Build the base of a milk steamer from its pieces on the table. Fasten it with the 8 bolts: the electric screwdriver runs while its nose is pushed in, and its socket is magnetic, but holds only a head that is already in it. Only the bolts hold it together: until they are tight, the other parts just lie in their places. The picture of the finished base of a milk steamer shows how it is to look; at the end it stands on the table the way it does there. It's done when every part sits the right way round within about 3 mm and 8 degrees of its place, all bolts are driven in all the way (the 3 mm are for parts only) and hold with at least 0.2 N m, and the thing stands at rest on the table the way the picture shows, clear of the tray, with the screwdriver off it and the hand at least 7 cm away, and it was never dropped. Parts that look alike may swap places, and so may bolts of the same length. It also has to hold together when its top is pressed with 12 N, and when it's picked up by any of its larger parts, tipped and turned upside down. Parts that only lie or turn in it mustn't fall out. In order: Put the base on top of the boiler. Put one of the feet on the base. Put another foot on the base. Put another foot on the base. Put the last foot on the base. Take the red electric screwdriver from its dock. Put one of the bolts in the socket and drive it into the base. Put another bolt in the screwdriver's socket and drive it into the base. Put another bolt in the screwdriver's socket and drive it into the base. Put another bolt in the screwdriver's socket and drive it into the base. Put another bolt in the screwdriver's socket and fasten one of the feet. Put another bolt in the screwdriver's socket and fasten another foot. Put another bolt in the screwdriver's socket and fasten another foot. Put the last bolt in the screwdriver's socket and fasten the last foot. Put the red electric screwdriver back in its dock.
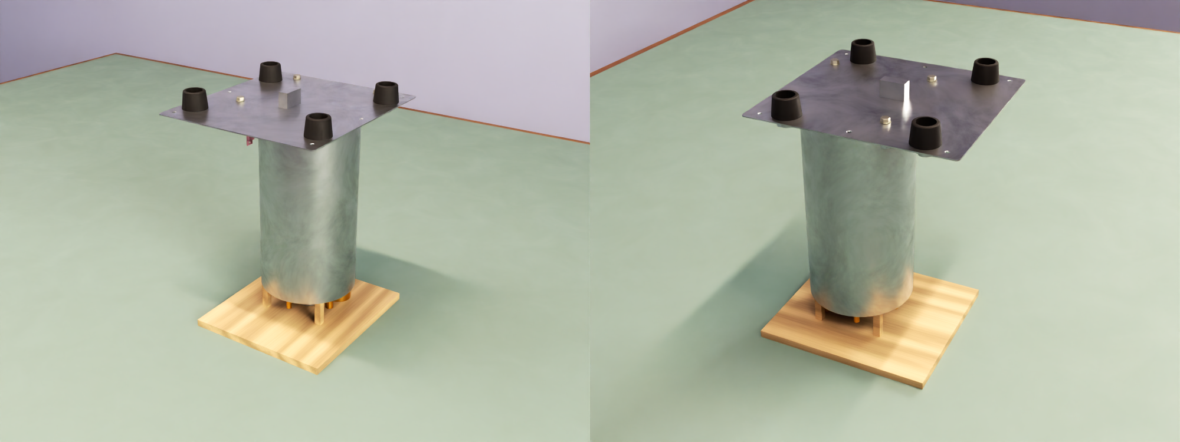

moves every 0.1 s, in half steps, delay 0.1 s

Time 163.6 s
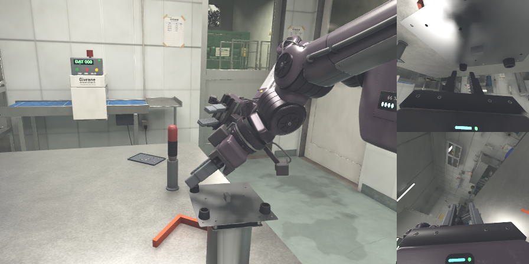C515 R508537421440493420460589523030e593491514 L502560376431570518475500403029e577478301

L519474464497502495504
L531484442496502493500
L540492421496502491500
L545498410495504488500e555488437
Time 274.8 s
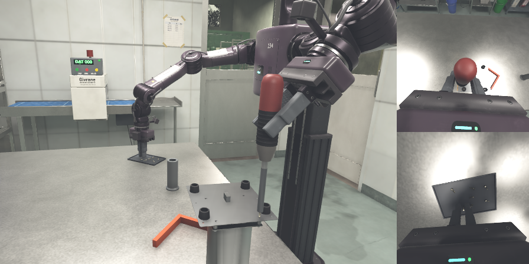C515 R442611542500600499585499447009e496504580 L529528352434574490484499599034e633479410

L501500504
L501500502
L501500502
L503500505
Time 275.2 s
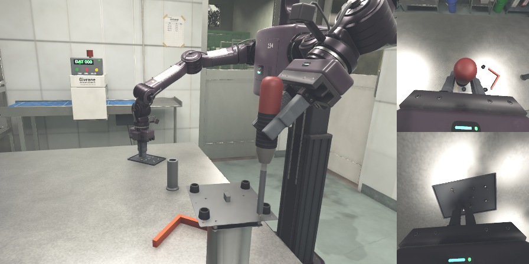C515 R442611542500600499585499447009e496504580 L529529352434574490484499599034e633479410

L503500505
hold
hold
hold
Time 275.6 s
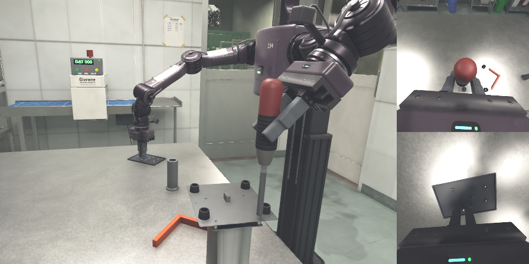C515 R442611542500600499585499447009e496504580 L529530352434574490484499599034e633479410

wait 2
Le492494498
hold
R501498504
hold
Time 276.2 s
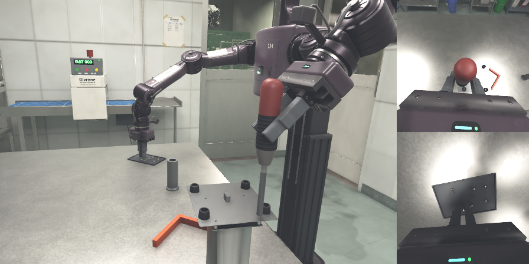C515 R442611542500600499585499447009e496504580 L529530352434574490484499599034e633478411

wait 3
L503496505
L503494505
hold
hold
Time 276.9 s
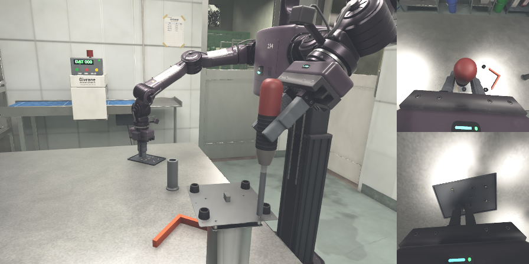C515 R442611542500600499585499447009e496504580 L529530352434574489484500599034e633478411

L503494505
hold
L503496505
L503498505
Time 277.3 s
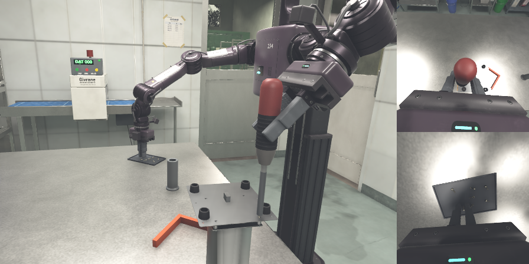C515 R442611542500600499585499447009e496504580 L529530353434574490484499599034e633478411

hold
hold
hold
hold
hold
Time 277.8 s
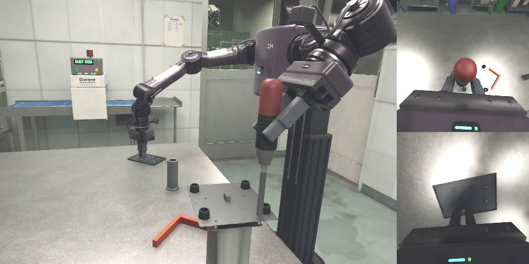C515 R442610542500600499585499447009e496504580 L529530353434574489484500599034e633478411

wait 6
L503496505
L503494505
hold
L503494505
hold
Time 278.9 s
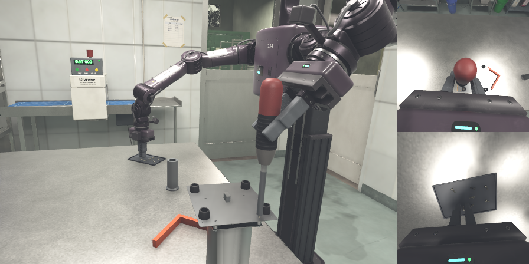C515 R442611542500600499585499447009e496504580 L529530353434574490484499599034e633478411

hold
L503496505
L503498505
hold
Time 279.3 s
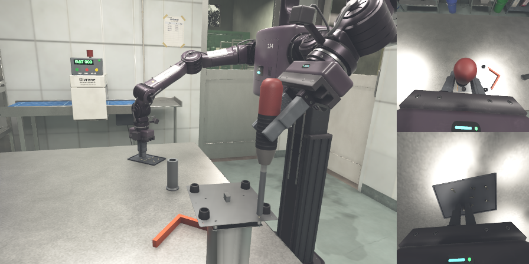C515 R442611542500600499585499447009e496504580 L529530353434574489484500599034e633478411

hold
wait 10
L503496505
L503494505
hold
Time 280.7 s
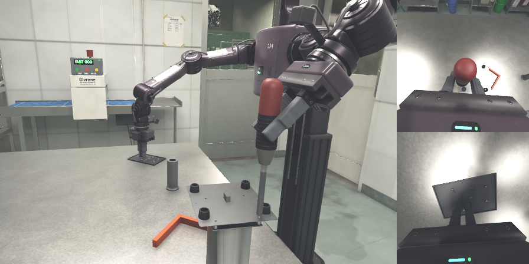C515 R442611542500600499585499447009e496504580 L529530353434574489484500599034e634478411

L503494503
L503496503
hold
L503498505
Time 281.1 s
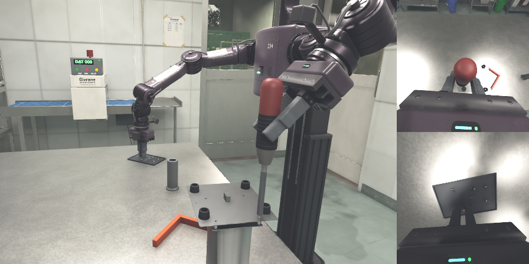C515 R442611542500600499585499447009e496504580 L529530353434574490484499599034e633478411

hold
hold
L503498505
hold
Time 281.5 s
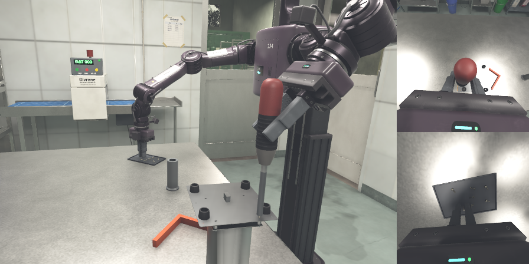C515 R442611542500600499585499447009e496504580 L529530353434574489484500599034e634478411

hold
Le491494496
hold
hold
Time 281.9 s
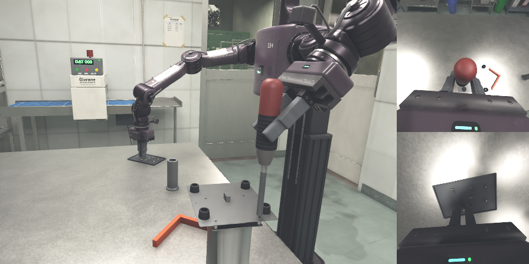C515 R442610542500600499585499447009e496504580 L529530353434574489484500599034e634477411

hold
hold
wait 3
L503494505
hold
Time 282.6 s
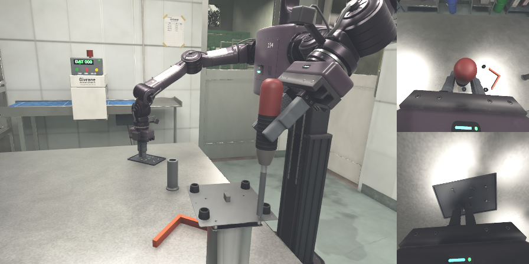C515 R442611542500600499585499447009e496504580 L529530353434574489484500599034e634476411

hold
R503498503
hold
L503496505
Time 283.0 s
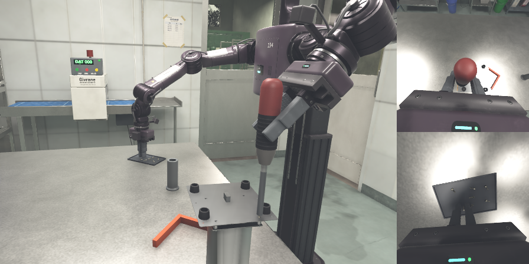C515 R442611542500600499585499447009e496504580 L529530353434574490484499599034e634476411

L503498505
hold
hold
hold
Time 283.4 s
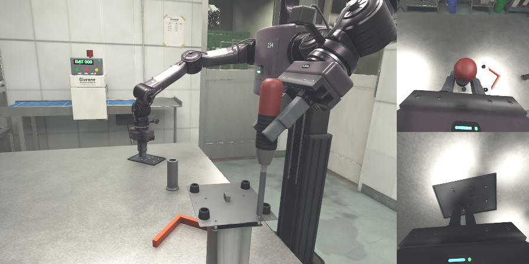C515 R442611542500600499585499447009e496504580 L529530353434574489484500599034e634476411

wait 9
L503496505
hold
L503494505
hold
L505496503
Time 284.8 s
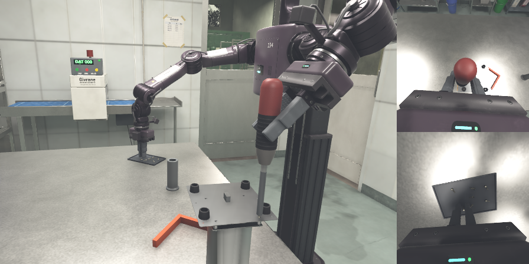C515 R442611542500600499585499447009e496504580 L529530353434574489484500599034e634476411

hold
L503498503
hold
hold
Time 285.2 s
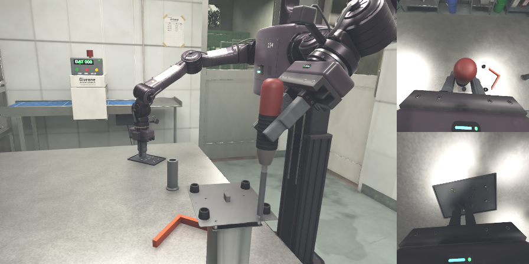C515 R442611542500600499585499447009e496504580 L529530353433574489484500599034e634476411

hold
hold
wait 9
L503496505
L503494505
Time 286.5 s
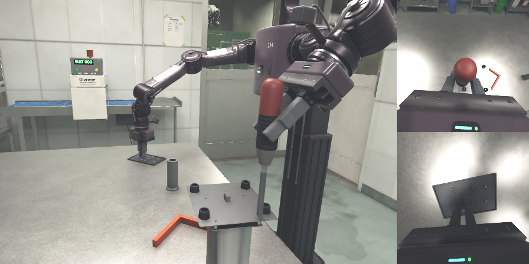C515 R442611542500600499585499447009e496504580 L529530352433574489484500599034e634476411

hold
hold
L505496505
L505498505
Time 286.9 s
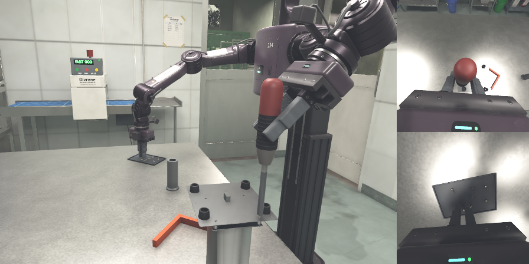C515 R442611542500600499585499447009e496504580 L529530353434574490484499599034e634476411

hold
hold
L503500503
hold
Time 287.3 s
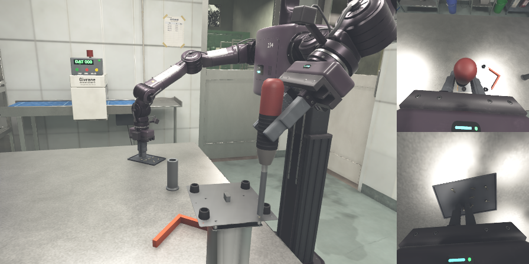C515 R442610542500600499585499447009e496504580 L529530353433574489484500599034e634476411

hold
hold
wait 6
L503498505
L503496505
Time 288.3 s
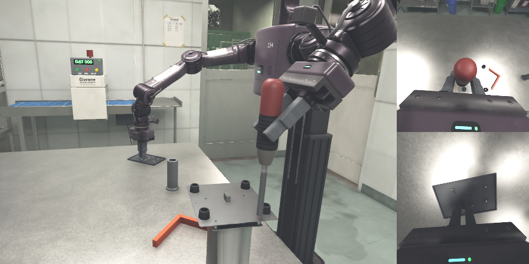C515 R442611542500600499585499447009e496504580 L529530353433573489484500599034e634476411

hold
L505494505
hold
hold
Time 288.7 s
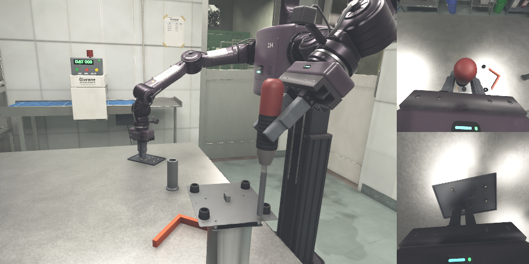C515 R442611542500600499585499447009e496504580 L529530353433574489484500599034e634476411

L505496505
L505498505
hold
hold
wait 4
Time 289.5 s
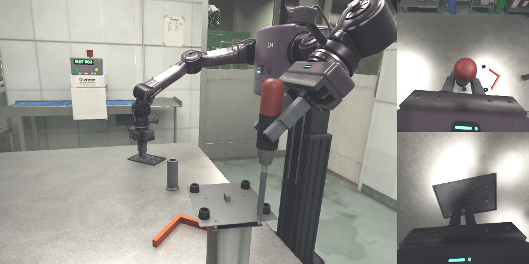C515 R442611542500600499585499447009e496504580 L530530353433573489484500599034e634476411

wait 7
L503496505
L503494505
hold
L503496505
hold
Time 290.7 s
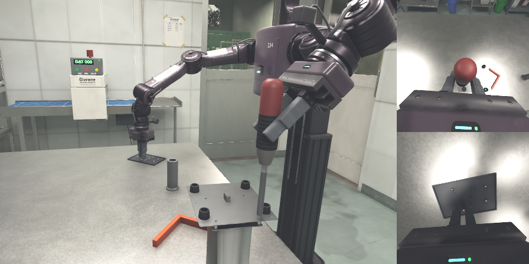C515 R442611542500600499585499447009e496504580 L529530353433574489484500599034e634476411

L503498505
hold
hold
hold
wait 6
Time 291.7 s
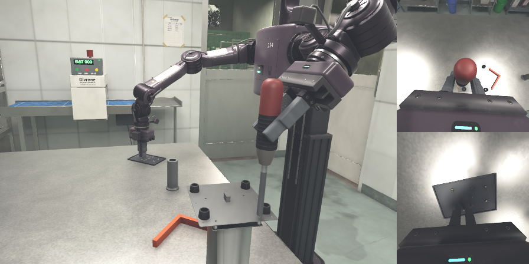C515 R442611542500600499585499447009e496504580 L529530353433574489484500599034e634476411

hold
hold
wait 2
L503494505
hold
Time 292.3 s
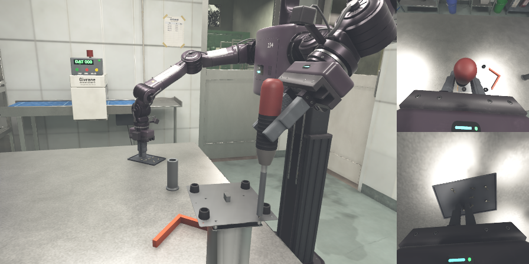C515 R442611542500600499585499447009e496504580 L529530353433574489484500599034e634476411

hold
hold
hold
L503496505
L503498505
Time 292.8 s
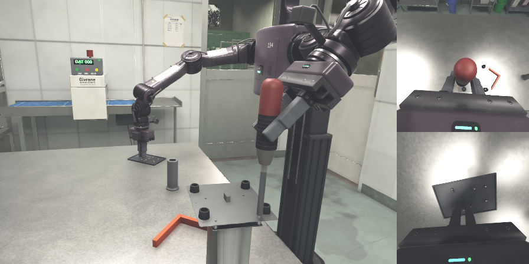C515 R442611542500600499585499447009e496504580 L529530353434574489484500599034e634476411

hold
hold
hold
hold
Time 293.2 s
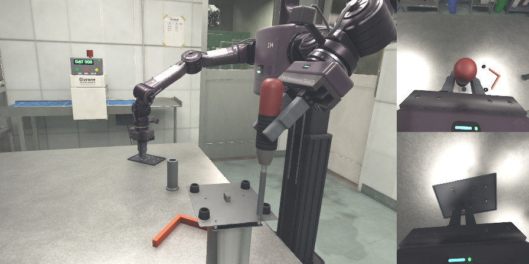C515 R442611542500600499585499447009e496504580 L529530353434574489484500599034e634476411

hold
hold
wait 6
L503496505
L503494505
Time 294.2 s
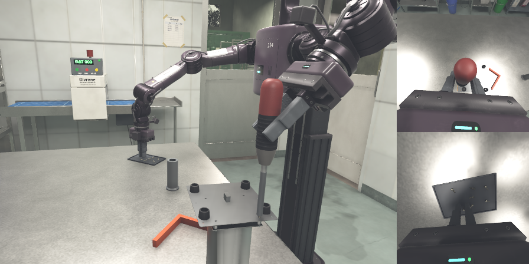C515 R442611542500600499585499447009e496504580 L529530353434574489484500599034e634476411

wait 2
L503494505
hold
L503496505
L503498505
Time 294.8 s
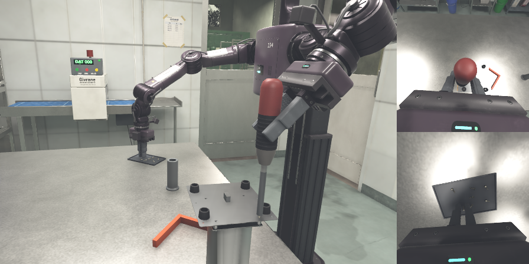C515 R442611542500600499585499447009e496504580 L529530353434574489484500599034e634476411

hold
hold
hold
hold
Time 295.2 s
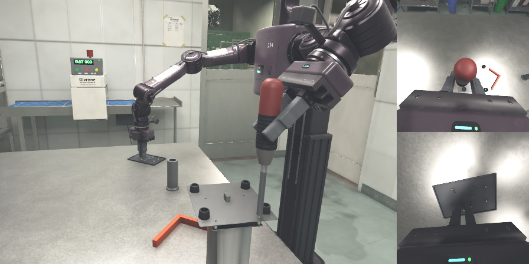C515 R442611542500600499585499447009e496504580 L529530353434574489484500599034e634476411

hold
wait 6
L503496505
L503494505
hold
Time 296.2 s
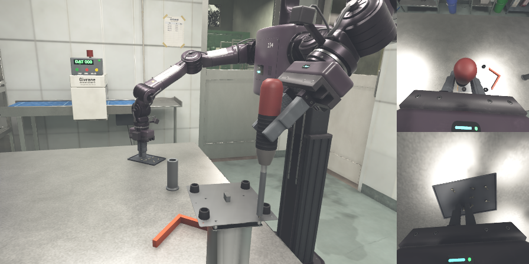C515 R442611542500600499585499447009e496504580 L529530353434574489484500599034e634476411

L503492505
L503494505
hold
L501498502
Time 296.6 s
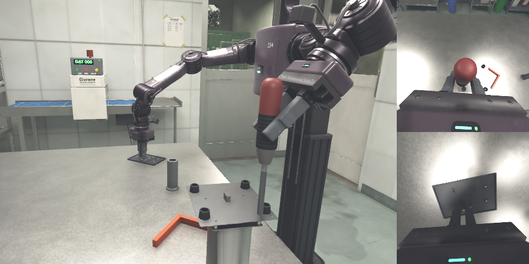C515 R442611542500600499585499447009e496504580 L529530353434574490484499599034e633476411

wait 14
L503494505
L501494502
hold
L502494500
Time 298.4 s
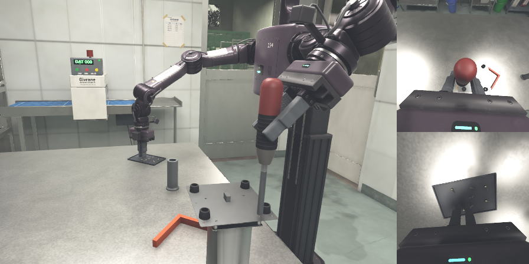C515 R442611542500600499585499447009e496504580 L529530353434574490484499599034e633476411

L501496502
hold
L501498504
hold
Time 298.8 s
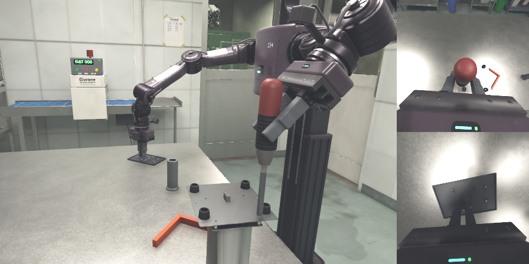C515 R442611542500600499585499447009e496504580 L529530352434574490484499599034e633476411

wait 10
L503498503
L503502503
L501504502
L501506504
L501508504
